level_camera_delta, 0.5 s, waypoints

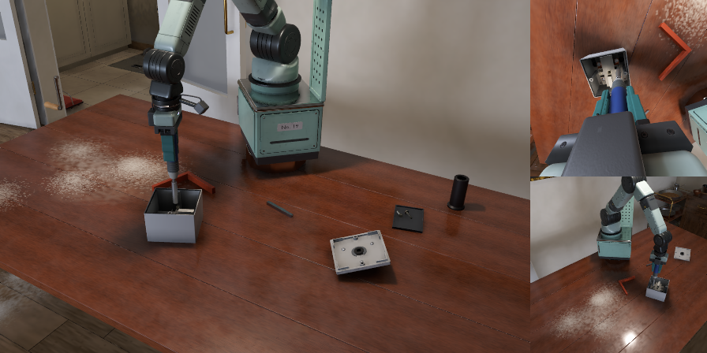R -230 614 1209, -1 100 0, 5 0 100, 29. Camera 820, 0 49 87, 100 -1 0

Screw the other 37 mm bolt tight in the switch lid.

R504507500499498499471
